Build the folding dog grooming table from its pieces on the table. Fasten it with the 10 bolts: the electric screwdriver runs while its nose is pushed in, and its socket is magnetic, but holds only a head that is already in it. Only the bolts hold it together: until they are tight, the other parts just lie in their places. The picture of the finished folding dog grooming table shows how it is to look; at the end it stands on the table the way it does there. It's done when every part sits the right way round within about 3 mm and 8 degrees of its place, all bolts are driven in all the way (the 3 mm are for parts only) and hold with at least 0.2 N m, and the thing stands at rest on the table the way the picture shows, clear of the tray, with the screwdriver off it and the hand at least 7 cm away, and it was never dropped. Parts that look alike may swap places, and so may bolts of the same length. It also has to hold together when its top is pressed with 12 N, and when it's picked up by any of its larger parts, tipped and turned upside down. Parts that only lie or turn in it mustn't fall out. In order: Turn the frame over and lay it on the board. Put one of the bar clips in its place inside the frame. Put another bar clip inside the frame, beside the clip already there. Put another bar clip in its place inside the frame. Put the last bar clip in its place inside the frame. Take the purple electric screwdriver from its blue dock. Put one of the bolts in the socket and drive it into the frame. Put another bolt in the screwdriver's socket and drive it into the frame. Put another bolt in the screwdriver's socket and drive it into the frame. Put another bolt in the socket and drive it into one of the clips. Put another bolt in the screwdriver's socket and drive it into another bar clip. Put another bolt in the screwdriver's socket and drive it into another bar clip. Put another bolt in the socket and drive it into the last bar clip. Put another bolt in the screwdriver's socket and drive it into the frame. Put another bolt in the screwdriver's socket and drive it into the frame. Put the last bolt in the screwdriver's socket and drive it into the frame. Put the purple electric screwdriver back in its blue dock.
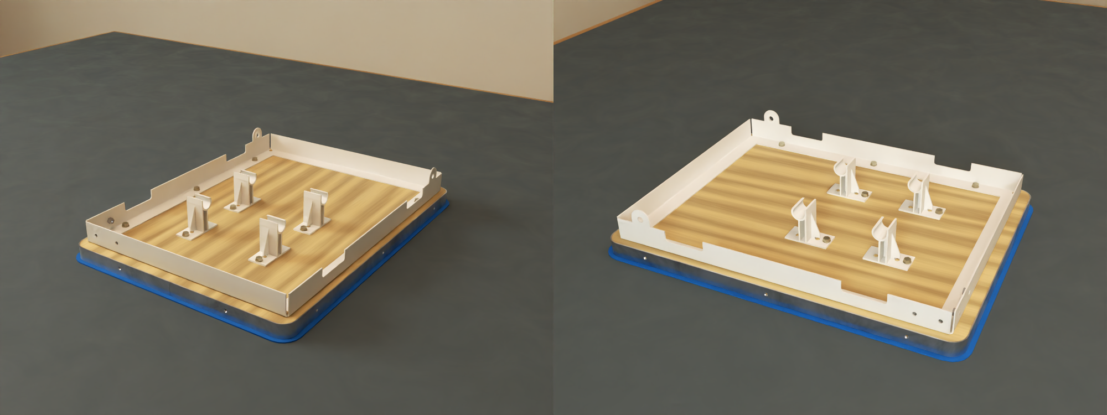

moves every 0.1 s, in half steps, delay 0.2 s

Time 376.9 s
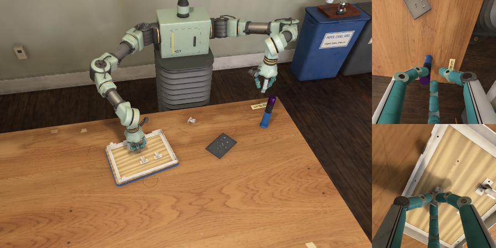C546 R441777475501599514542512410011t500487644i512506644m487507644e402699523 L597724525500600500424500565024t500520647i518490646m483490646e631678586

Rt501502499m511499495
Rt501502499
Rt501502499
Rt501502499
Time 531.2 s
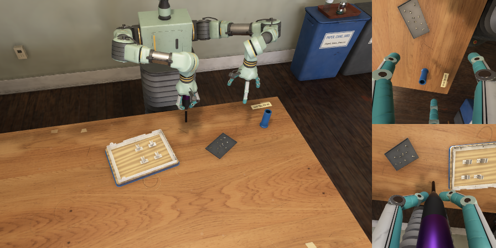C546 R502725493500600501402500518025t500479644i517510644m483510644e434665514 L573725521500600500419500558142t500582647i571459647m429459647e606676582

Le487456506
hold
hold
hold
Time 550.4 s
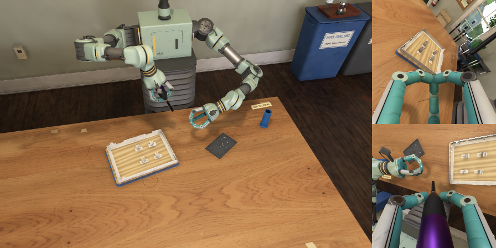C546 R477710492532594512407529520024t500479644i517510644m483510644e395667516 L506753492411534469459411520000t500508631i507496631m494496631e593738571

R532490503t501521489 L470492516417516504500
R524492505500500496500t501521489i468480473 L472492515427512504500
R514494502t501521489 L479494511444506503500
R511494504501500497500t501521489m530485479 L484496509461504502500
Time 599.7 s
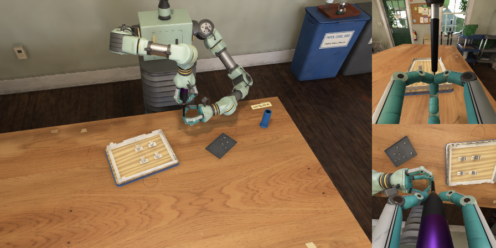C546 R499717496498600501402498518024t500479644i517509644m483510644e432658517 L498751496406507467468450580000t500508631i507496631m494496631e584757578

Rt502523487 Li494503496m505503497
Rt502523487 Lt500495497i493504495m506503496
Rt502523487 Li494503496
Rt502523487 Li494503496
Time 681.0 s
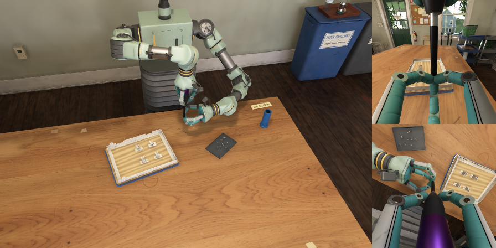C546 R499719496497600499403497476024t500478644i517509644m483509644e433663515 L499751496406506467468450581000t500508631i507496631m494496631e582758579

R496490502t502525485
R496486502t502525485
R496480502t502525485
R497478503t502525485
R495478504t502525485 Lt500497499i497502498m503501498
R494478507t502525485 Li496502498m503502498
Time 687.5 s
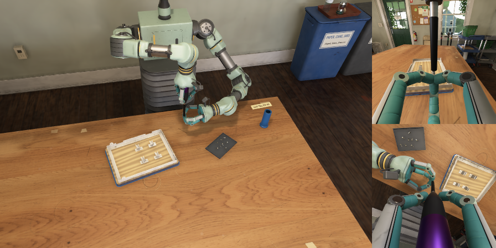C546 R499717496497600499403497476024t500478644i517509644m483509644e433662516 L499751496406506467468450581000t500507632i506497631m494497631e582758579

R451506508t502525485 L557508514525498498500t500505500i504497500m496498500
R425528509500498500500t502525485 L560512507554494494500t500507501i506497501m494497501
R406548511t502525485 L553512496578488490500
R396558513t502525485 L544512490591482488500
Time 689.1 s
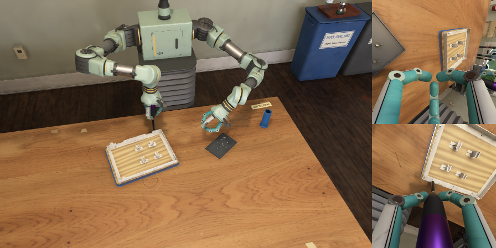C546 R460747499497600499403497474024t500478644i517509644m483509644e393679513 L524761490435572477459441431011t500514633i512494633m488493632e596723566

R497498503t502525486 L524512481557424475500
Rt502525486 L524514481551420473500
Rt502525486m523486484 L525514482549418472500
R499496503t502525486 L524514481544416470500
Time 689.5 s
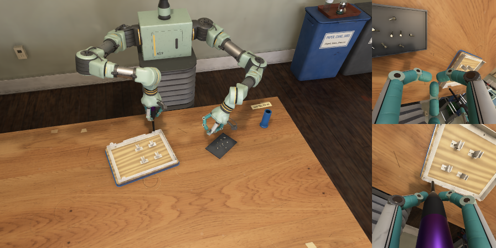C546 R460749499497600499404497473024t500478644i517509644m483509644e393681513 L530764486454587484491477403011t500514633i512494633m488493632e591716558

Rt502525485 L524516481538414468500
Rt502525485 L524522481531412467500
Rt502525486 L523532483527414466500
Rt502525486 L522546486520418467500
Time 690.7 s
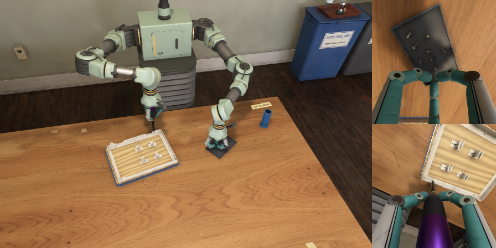C546 R460749499497600499404497473024t500478644i517509644m483509644e393681513 L540782479500600500581500442011t500514633i512494633m488493632e572713542

Rt502525486
Rt502525486
Rt502525486 L502498504
Rt502525485
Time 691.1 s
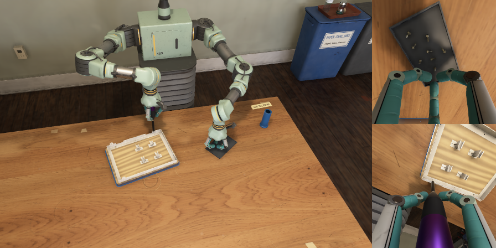C546 R460749499497600499404497473024t500478644i517509644m483509644e393681513 L540783479500600500581500441011t500514633i512494633m488493632e571714542

Rt502525485
Rt502525486
Rt502525486
Rt502525486
Rt502525485
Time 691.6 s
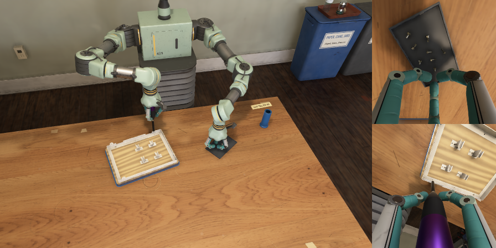C546 R460749499497600499404497473024t500478644i517509644m483509644e393681513 L540783479500600500581500441011t500514633i512494633m488493632e572714542

Rt502525485
Rt502525486
Rt502525486
Rt502525486i469478473
Rt502525485
Rt502525485
Rt502525485
Rt502525485
Rt502525485
Rt502525485
Rt502525485
Rt502525485
Rt502525485
Rt502525485
Rt502525486
Rt502525486
Rt502525485
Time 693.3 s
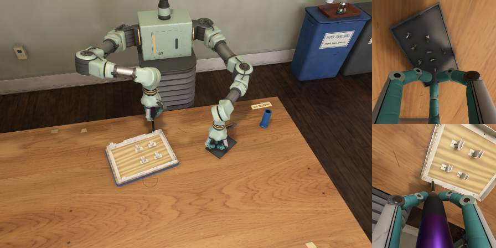C546 R460749499497600499404497473024t500478644i517509644m483509644e393681513 L540783479500600500581500441011t500514633i512494633m488493632e572714542

Rt502525485
Rt502525485
Rt502525485
Rt502525486
Rt502525486
Rt502525485
Rt502525485
Rt502525485
Rt502525486
Rt502525486
Rt502525485
Rt502525485
Rt502525485
Rt502525486
Rt502525486
Rt502525485
Rt502525485
Rt502525485
Rt502525486
Rt502525486
Rt502525485
Rt502525485i469479473
Rt502525485
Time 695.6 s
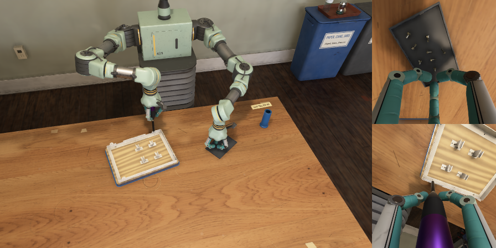C546 R460749499497600499404497473024t500478644i517509644m483509644e393681513 L540783479500600500581500441011t500514633i512494633m488493632e572714542

Rt502525486
Rt502525486
Rt502525486
Rt502525486
Rt502525486
Rt502525486
Rt502525486
Rt502525486
Rt502525486
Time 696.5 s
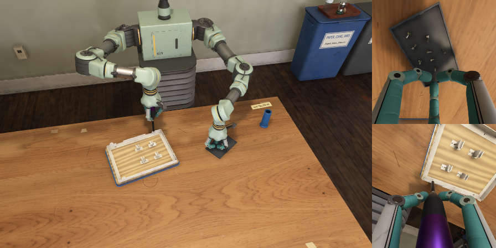C546 R460749499497600499404497473024t500478644i517509644m483509644e393681513 L540783479500600500581500441011t500514633i512494633m488493632e572714542

Rt502525486
Rt502525486
Rt502525486
Rt502525486
Rt502525486
Rt502525486
Rt502525486
Rt502525486
Rt502525486
Rt502525486
Rt502525486
Rt502525486
Rt502525486
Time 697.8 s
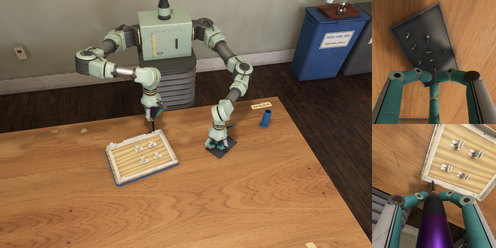C546 R460749499497600499404497473024t500478644i517509644m483509644e393681513 L540783479500600500581500441011t500514633i512494633m488493632e572714542

Rt502525486
Rt502525485
Rt502525485
Rt502525486
Rt502525486
Rt502525486
Rt502525486
Rt502525486
Rt502525485
Rt502525485
Rt502525486
Rt502525486
Rt502525486
Rt502525486
Rt502525485
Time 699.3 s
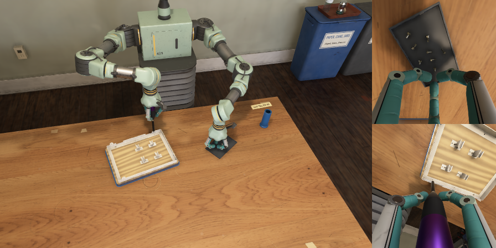C546 R460749499497600499404497473024t500478644i517509644m483509644e393681513 L540783479500600500581500441011t500514633i512494633m488493632e572714542

Rt502525485
Rt502525486
Rt502525486
Rt502525486
Rt502525486
Rt502525485
Rt502525485
Rt502525486
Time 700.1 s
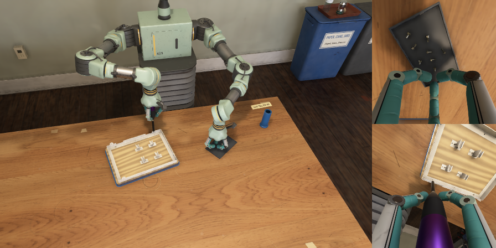C546 R460749499497600499404497473024t500478644i517509644m483509644e393681513 L540783479500600500581500441011t500514633i512494633m488493632e572714542

Rt502525486
Rt502525486
Rt502525486
Rt502525485
Rt502525485
Rt502525486
Rt502525486
Rt502525486
Rt502525485
Rt502525485
R501500502t502525486
R502506504t502525486
R502510504t502525486
R500510504t502525485
R500512504t502525485
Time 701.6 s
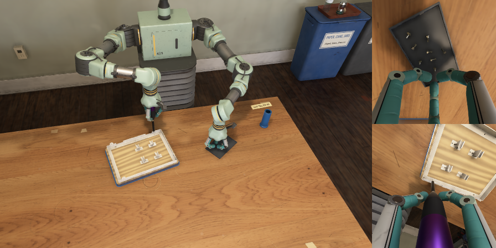C546 R460750499497600499404497473024t500478644i517509644m483509644e393681513 L540783479500600500581500441011t500514633i512494633m488493632e572714542

R498514505t502525486
R497518503t502525486
R499518503t502525486
Rt502525485
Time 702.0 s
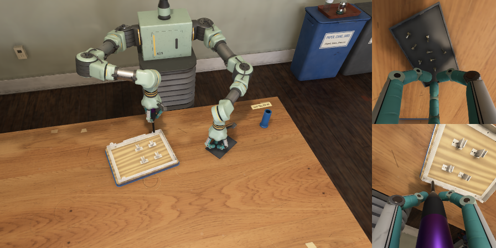C546 R460753500497600499404497473024t500478644i517509644m483509644e393683512 L540783479500600500581500441011t500514633i512494633m488493632e572714542

Rt502525485
R499496503t502525486i469478473
R499496503t502525486
Rt502525485
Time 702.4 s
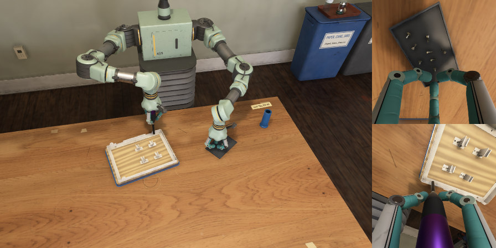C546 R460756500497600499404497473024t500478644i517509644m483509644e393685512 L540783479500600500581500441011t500514633i512494633m488493632e572714542

Rt502525485
Rt502525486
Rt502525486
Rt502525486
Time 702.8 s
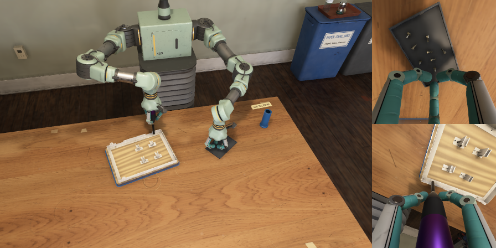C546 R460756500497600499404497473024t500478644i517509644m483509644e393685512 L540783479500600500581500441011t500514633i512494633m488493632e572714542

Rt502525486
Rt502525486
Rt502525486
Rt502525486
Rt502525486
R499498503t502525486
R499502503t502525486
R499506503t502525486
R501506502t502525485
R499506503t502525485
Rt502525486
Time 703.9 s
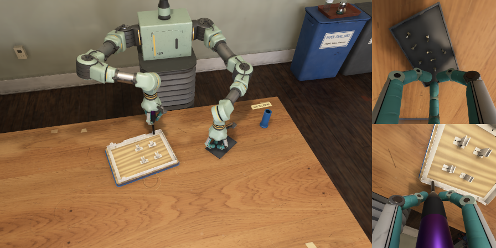C546 R460756500497600499404497473024t500478644i517509644m483509644e393685512 L540783479500600500581500441011t500514633i512494633m488493632e572714542

Rt502525486
R499504503t502525486
R499506503t502525486
Rt502525486
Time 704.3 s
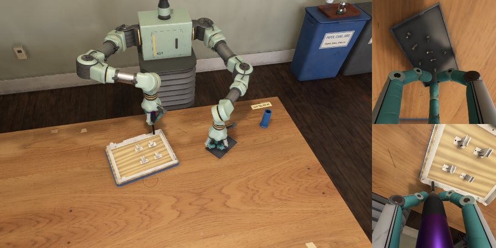C546 R460757500497600499404497473024t500478644i517509644m483509644e393686512 L540783479500600500581500441011t500514633i512494633m488493632e572714542

Rt502525486
Rt502525486
R499506503t502525486
Rt502525486
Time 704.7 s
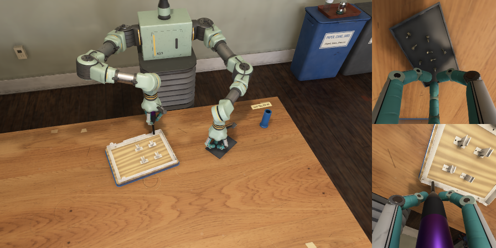C546 R460757500497600499404497473024t500478644i517509644m483509644e393686512 L540783479500600500581500441011t500514633i512494633m488493632e572714542

Rt502525486
Rt502525486
Rt502525486
R499506503t502525486
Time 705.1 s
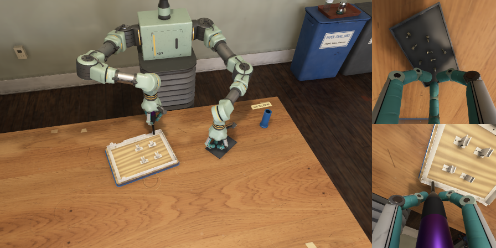C546 R460757500497600499404497473024t500478644i517509644m483509644e393686512 L540783479500600500581500441011t500514633i512494633m488493632e572714542

Rt502525486
Rt502525486
Rt502525486
R499506503t502525486
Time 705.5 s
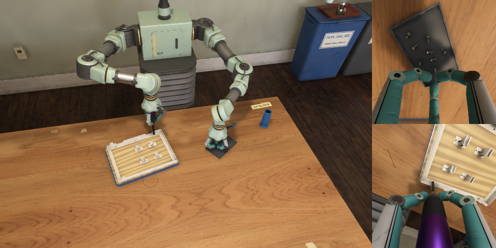C546 R460758500497600499404497473024t500478644i517509644m483509644e393686512 L540783479500600500581500441011t500514633i512494633m488493632e572714542

Rt502525486
Rt502525486
Rt502525486
R499506503t502525486
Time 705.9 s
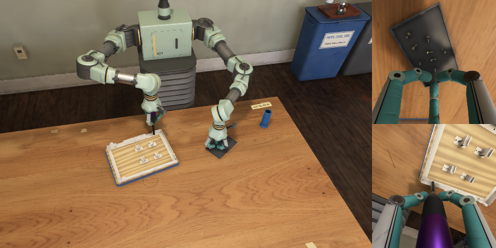C546 R460758500497600499404497473024t500478644i517509644m483509644e393686512 L540783479500600500581500441011t500514633i512494633m488493632e572714542

Rt502525486
Rt502525486
R499506503t502525486
Rt502525486
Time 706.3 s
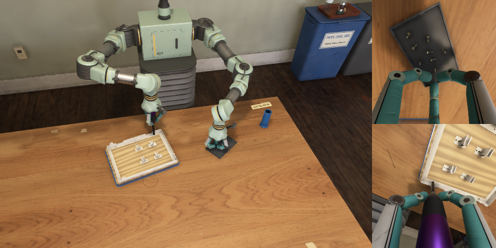C546 R460758500497600499404497473024t500478644i517509644m483509644e393686512 L540783479500600500581500441011t500514633i512494633m488493632e572714542

R499506503t502525486
Rt502525486m524486484
R499506503t502525486
Rt502525486i469479474
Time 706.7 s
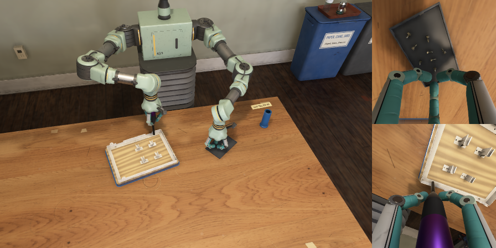C546 R460758500497600499404497473024t500478644i517509644m483509644e393686512 L540783479500600500581500441011t500514633i512494633m488493632e572714542

Rt502525485i470480475
R498506501t502525486i470481476
Rt502525486i469479474
Rt502525486i468479473
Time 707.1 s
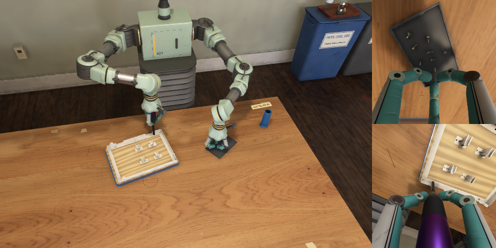C546 R460758500497600499404497473024t500478644i517509644m483509644e393686512 L540783479500600500581500441011t500514633i512494633m488493632e572714542

R499506503t502525485
Rt502525486i469480474
Rt502525485
Rt502525486e506498499
Rt502525486
Rt502525486
Rt502525486i468480474
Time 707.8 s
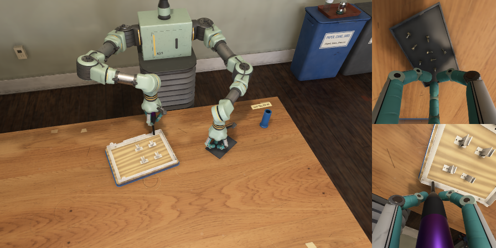C546 R460758500497600499404497473024t500478644i517509644m483509644e393686512 L540783479500600500581500441011t500514633i512494633m488493632e571714542

Rt502525486m523485484
Rt502525486
Rt502525485
Rt502525485
Rt502525485
Rt502525485
Rt502525485
Rt502525485
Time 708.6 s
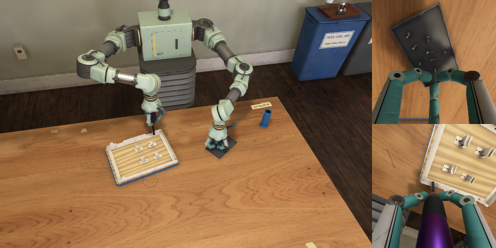C546 R460758500497600499404497473024t500479644i517509644m483509644e393685512 L540783479500600500581500441011t500514633i512494633m488493632e572714542

Rt502525485
Rt502525485
Rt502525485m523485483
Rt502525485
Rt502525485
Rt502525485
Rt502525485
Rt502525485
Rt502525485
Rt502525485m523484483
Rt502525485
Rt502525485i468480473
Rt502525485
Rt502525485
Rt502525485
Rt502525485
Rt502525485
Rt502525485
Rt502525485
Rt502525485
Rt502525485
Rt502525485
Rt502525485
Rt502525485
Rt502525485
Rt502525485
Rt502525485
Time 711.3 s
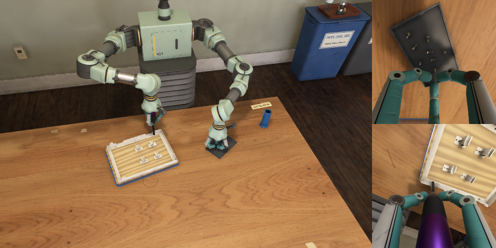C546 R460758500497600499404497473024t500478644i517509644m483509644e393685512 L540783479500600500581500441011t500514633i512494633m488493632e572714542

Rt502525485
Rt502525485
Rt502525485
Rt502525485
Rt502525485
Rt502525485
Rt502525485
R499502503t502525485 L499498503
R498496501t502525485
R498484501t502525485 L499500503
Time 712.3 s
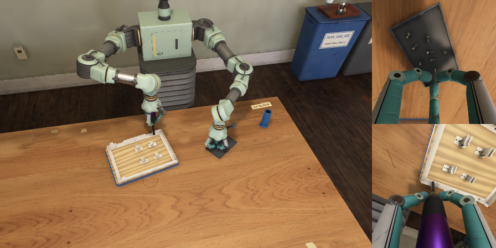C546 R460758500497600499404497473024t500478644i517509644m483509644e393685512 L540783479500600500581500441011t500514633i512494633m488493632e572714542

R498474501t502525485 L499504503
R500458500t502525485 L501506502
R502442499t502525485 L501508502
R503446501t502525485 L501508502
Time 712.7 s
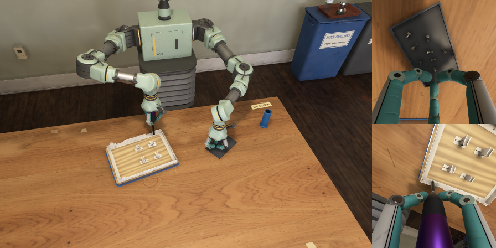C546 R460757500497600499404497473024t500478644i517509644m483509644e393685512 L540783479500600500581500441011t500514633i512494633m488493632e572714542

R503458501t502525485 L501510502
R501476502t502525485 L501508502
Rt502525485 L501508502
R499494503t502525485 L501508502
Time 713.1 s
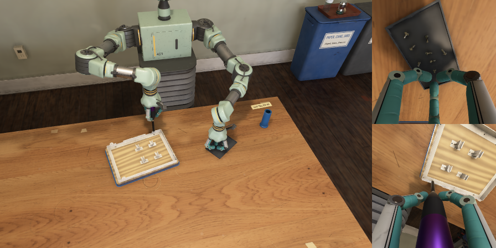C546 R460749499497600499404497473024t500478644i517509644m483509644e393679513 L540785479500600500581500441011t500514633i512494633m488493632e571715542

Rt502525485 L503510501
Rt502525485 L503512501
Rt502525485 L501512502
Rt502525485 L499510503
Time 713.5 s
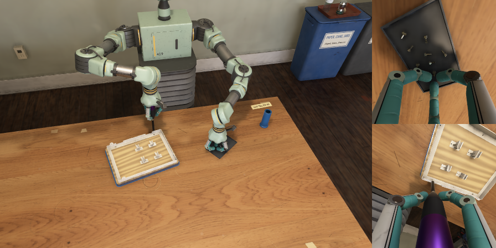C546 R460748499497600499404497473024t500478644i517509644m483509644e393679513 L540787479500600500581500441011t500514633i512494633m488493632e571717542

Rt502525485
Rt502525485 L499502503
R501496502t502525485 Lt500497500i497501500m503501500
Rt502525485 Lt500498499i498501499m502501499
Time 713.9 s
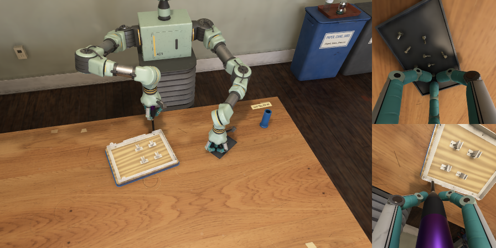C546 R460748499497600499404497473024t500478644i517509644m483509644e393679513 L541789478500600500581500442011t500514632i512494632m488493632e570718542

Rt502525485 Lt500497498i495502497m505502497
Rt502525485 L500502504t500495497i493504495m507504495
Rt502525485
Rt502525485 Li496502498m504502498
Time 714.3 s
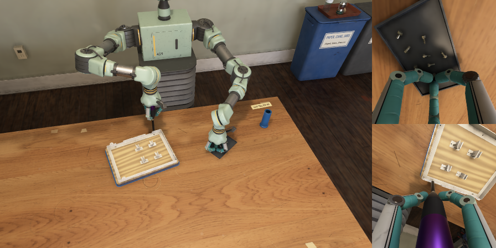C546 R460748499497600499404497473024t500478644i517509644m483509644e393679513 L541789478500600500581500441006t500511631i509495631m491494631e570718542

Rt502525485 Lt500500501i499501500m500500501
Rt502525485
Rt502525485 Lt500499500i498501499
Rt502525485 Lt500499500i498501499m501501499
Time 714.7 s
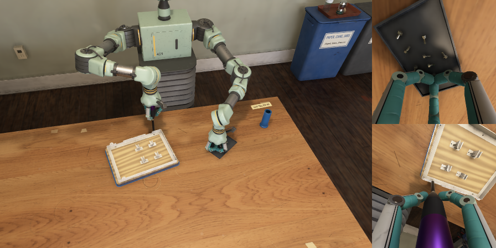C546 R460748499497600499404497473024t500478644i517509644m483509644e393679513 L540790478500600500581500441000t500509630i507496630m494496629e570718542

Rt502525485
Rt502525485 L501496502
Rt502525485 L499490503m501501500
Rt502525485 L501472502
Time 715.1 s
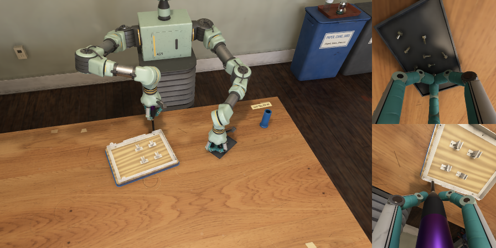C546 R460748499497600499404497473024t500478644i517509644m483509644e393679513 L540790478500600500581500441000t500509630i507496630m493496630e570718542

Rt502525485 L501454502
Rt502525485 L501446502t500498500
Rt502525485 L500452504m502501499
Rt502525485 L500468504i497502499
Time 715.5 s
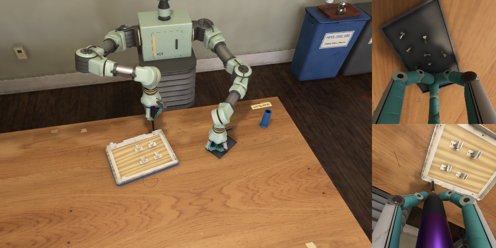C546 R460748499497600499404497473024t500478644i517509644m483509644e393679513 L541786478500600500581500441000t500509631i507496631m493496630e571716542

Rt502525485 L499482503
Rt502525485 Lt500498499
Rt502525485
Rt502525485 Li497502498m503502499
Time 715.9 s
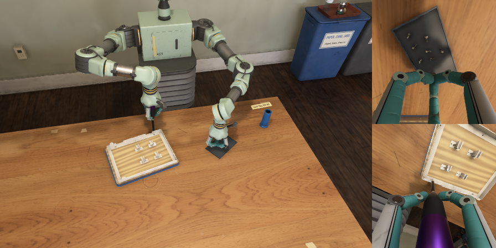C546 R460748499497600499404497473024t500478644i517509644m483509644e393679513 L541780478500600500581500441000t500508631i507496631m493496631e572712542

Rt502525485
Rt502525485
Rt502525485
Rt502525485
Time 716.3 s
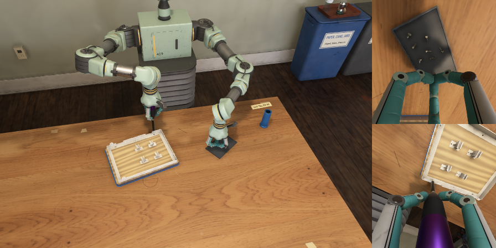C546 R460748499497600499404497473024t500478644i517509644m483509644e393679513 L541780478500600500581500441000t500508631i507496632m494496631e572712542

Rt502525485
Rt502525485
Rt502525485
Rt502525485
